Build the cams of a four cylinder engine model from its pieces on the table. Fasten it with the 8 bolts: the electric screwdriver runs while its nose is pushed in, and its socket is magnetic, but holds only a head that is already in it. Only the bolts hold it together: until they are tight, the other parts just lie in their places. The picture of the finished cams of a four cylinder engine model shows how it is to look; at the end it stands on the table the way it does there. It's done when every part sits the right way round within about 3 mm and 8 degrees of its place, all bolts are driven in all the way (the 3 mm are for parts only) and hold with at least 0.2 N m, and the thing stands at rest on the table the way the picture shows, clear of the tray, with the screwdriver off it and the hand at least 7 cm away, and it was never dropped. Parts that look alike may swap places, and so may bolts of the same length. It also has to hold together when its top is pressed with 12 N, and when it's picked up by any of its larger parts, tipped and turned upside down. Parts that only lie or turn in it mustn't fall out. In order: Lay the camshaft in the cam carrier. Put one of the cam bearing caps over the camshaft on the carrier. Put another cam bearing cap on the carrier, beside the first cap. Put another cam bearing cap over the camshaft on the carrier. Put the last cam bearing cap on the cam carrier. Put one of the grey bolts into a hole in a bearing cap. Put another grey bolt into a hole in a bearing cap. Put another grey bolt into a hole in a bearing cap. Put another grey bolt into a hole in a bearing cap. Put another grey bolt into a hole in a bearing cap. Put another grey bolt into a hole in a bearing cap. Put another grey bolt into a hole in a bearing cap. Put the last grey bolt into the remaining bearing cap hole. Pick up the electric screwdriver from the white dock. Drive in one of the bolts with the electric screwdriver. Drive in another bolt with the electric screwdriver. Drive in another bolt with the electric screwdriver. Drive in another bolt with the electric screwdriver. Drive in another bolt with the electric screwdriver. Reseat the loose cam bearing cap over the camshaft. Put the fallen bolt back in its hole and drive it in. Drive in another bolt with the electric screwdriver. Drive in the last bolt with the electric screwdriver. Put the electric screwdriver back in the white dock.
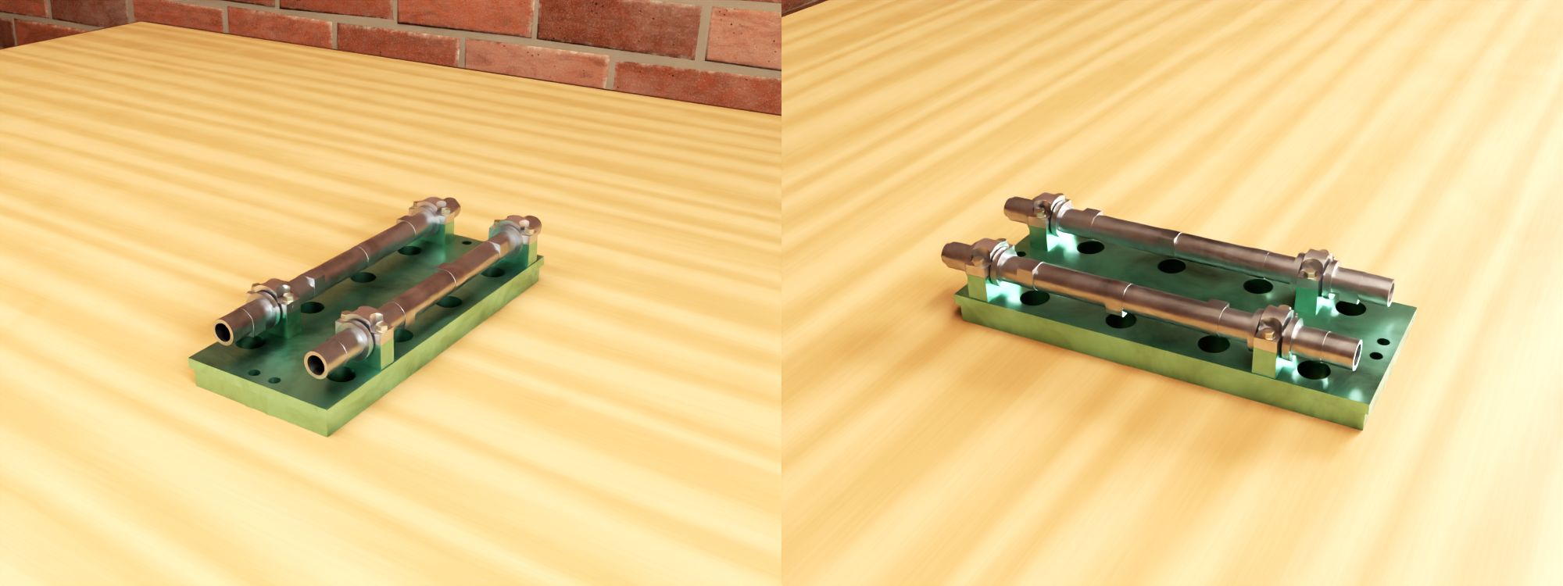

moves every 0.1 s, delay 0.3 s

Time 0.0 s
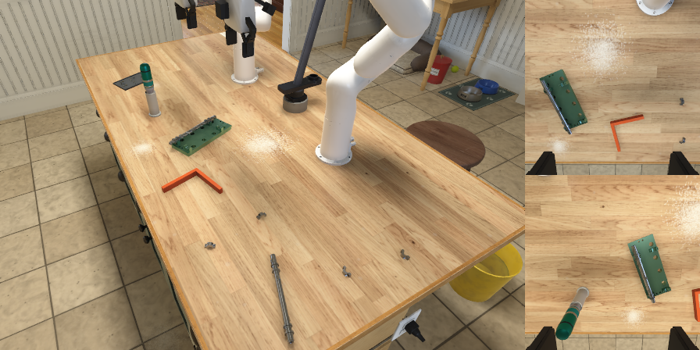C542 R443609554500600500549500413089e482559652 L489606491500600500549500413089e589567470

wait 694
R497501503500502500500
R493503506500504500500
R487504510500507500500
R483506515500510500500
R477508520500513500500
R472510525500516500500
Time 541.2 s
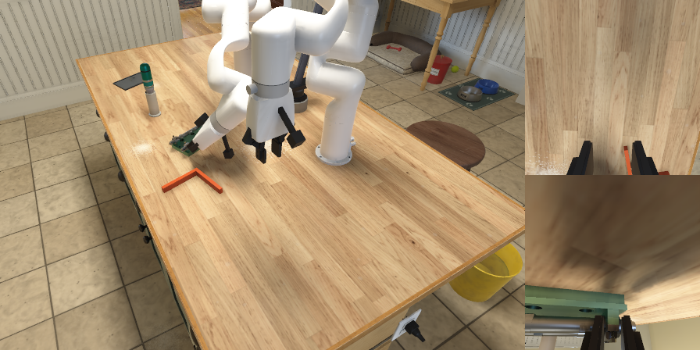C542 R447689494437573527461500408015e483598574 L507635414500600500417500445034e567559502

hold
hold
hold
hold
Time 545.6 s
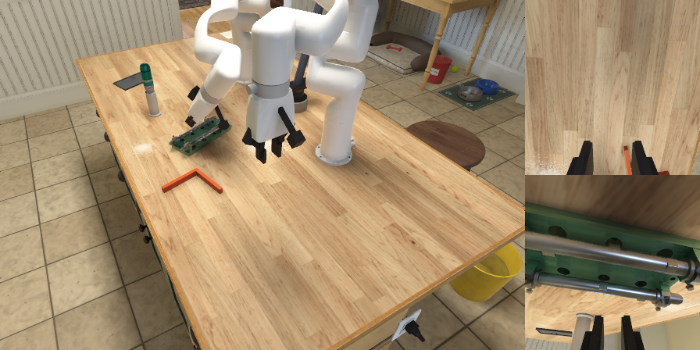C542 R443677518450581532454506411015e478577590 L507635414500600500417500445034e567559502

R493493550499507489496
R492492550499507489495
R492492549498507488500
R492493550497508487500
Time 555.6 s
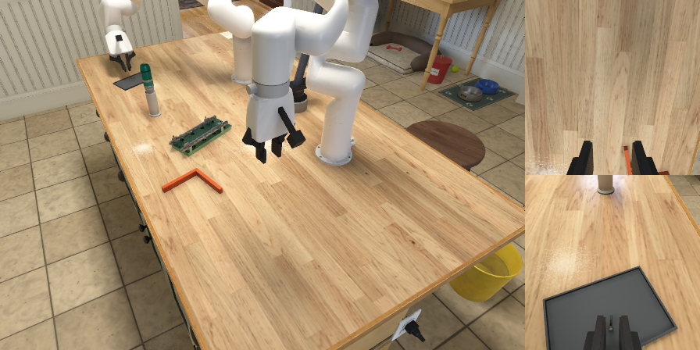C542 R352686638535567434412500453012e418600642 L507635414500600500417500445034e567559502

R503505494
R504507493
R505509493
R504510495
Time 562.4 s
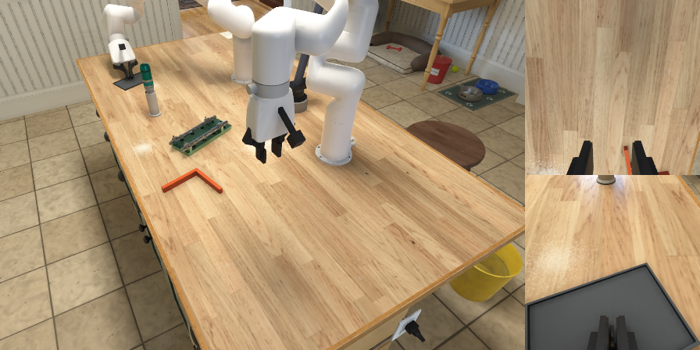C542 R354694635535566434412500453006e417601641 L507635414500600500417500445034e567559502

hold
hold
hold
hold
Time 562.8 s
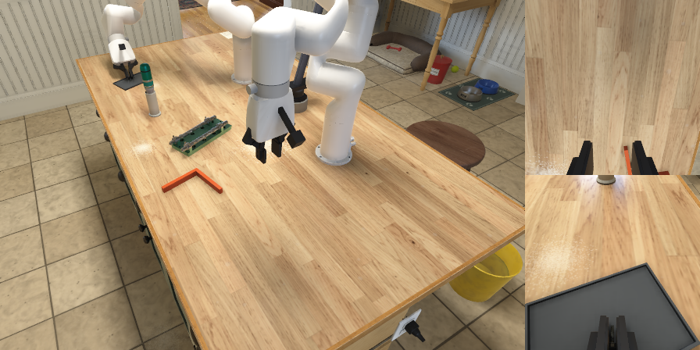C542 R354694635535566434412500453006e417601641 L507635414500600500417500445034e567559502

hold
hold
hold
hold
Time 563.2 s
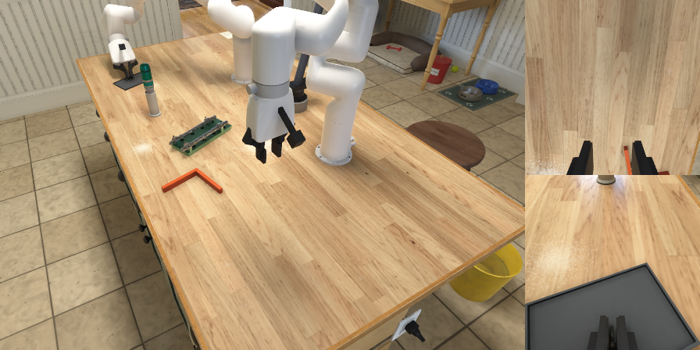C542 R354694635535566434412500453006e417601641 L507635414500600500417500445034e567559502

hold
hold
hold
hold
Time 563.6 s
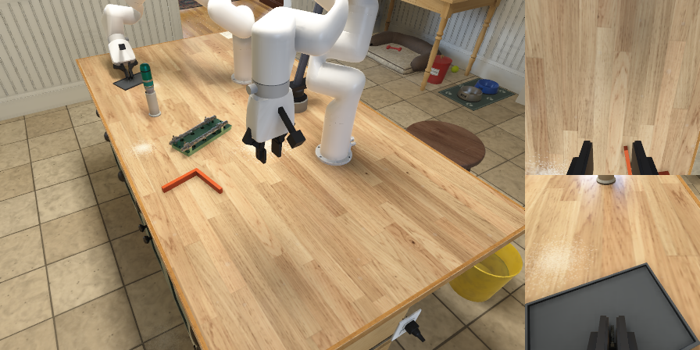C542 R354694635535566434412500453006e417601641 L507635414500600500417500445034e567559502

hold
hold
hold
hold
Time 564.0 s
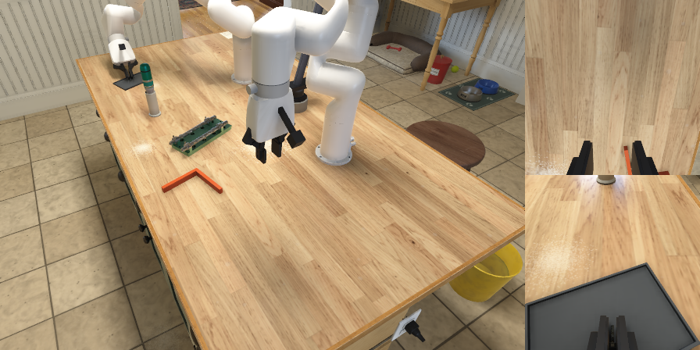C542 R354694635535566434412500453006e417601641 L507635414500600500417500445034e567559502

hold
hold
hold
hold
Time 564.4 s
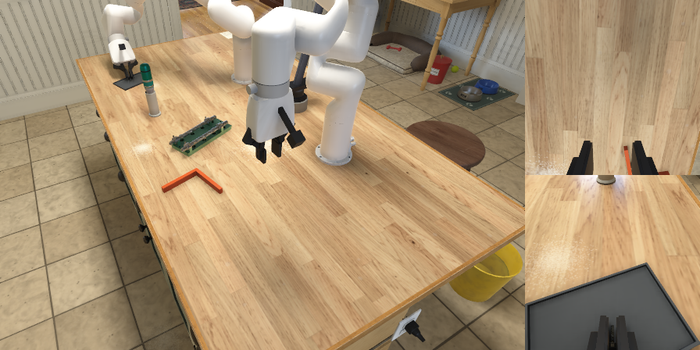C542 R354694635535566434412500453006e417601641 L507635414500600500417500445034e567559502

hold
hold
hold
hold
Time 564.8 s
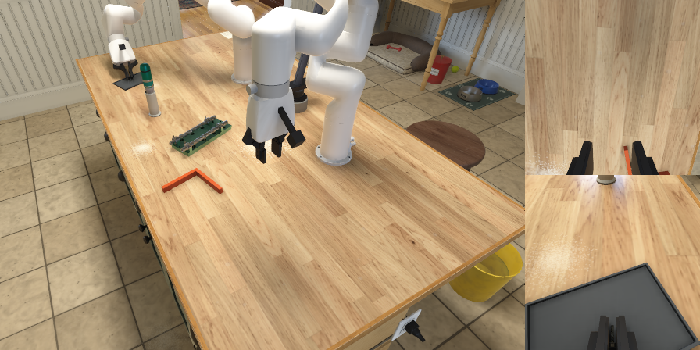C542 R354694635535566434412500453006e417601641 L507635414500600500417500445034e567559502

hold
hold
hold
hold
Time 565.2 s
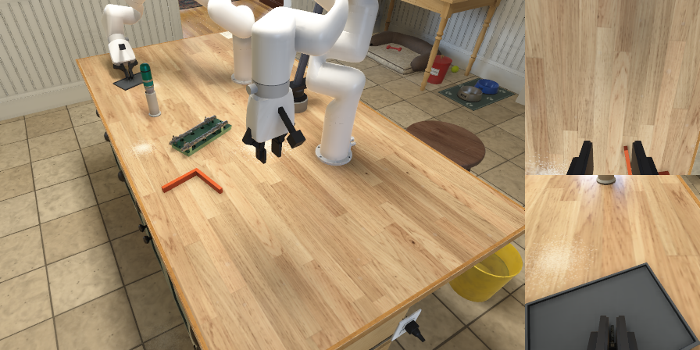C542 R354694635535566434412500453006e417601641 L507635414500600500417500445034e567559502

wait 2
R501499500
R502497500
R505493498501501499500
R509490496503503497500
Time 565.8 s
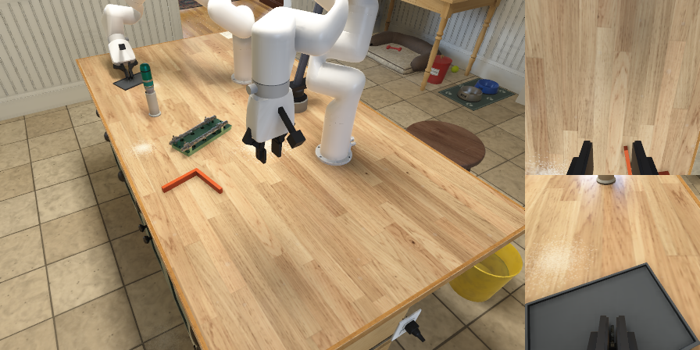C542 R354694635535566434412500453006e417601641 L507635414500600500417500445034e567559502

R516490492505504495500
R523490489506505493500
R531490485507507491500e520473479
R535491485509509490500
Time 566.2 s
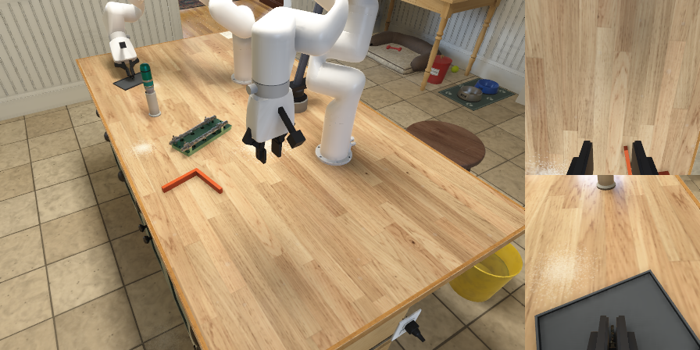C542 R357691634535567435410504456006e419598639 L507635414500600500417500445034e567559502

R537492482510510489500
R538492483511510489500
R536493484511510489500
R534493484510510489500
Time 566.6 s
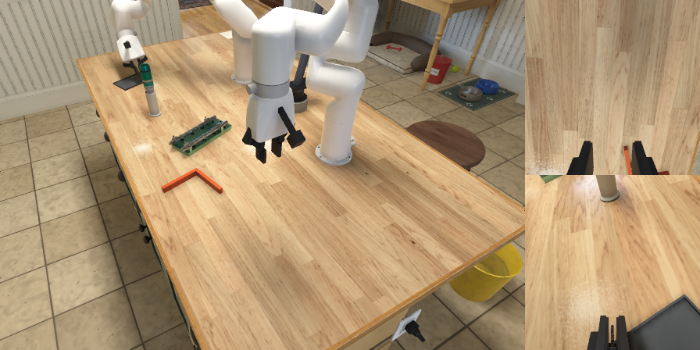C542 R371687627537569438408521468006e427586631 L507635414500600500417500445034e567559502

R533494484510511490500
R532495485511511491500
R532495486511511490500
R531495486510511490500
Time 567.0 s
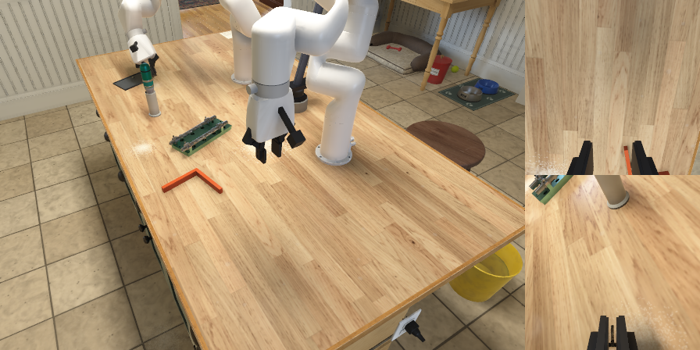C542 R387684620539572443409541489006e440575626 L507635414500600500417500445034e567559502

R529495486510511491500
R528496485511512491500
R527496485511512491500
R526495485510512492500
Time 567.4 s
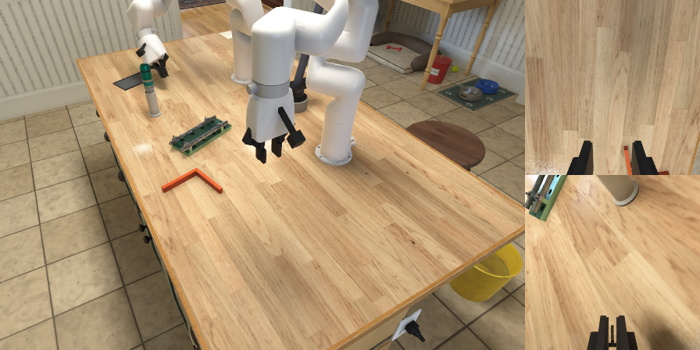C542 R401682613541575448416554512006e453567626 L507635414500600500417500445034e567559502

R524495485510512492500
R524496485510513492500
R524497484510513492500
R523497484510513492500
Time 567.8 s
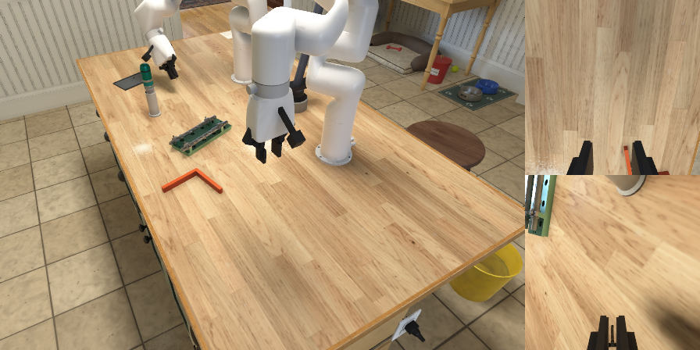C542 R412680606541577452428560535006e465561632 L507635414500600500417500445034e567559502

R521496483510513493500
R520497483510513493500
R519498482510514493500
R519498481510514493500
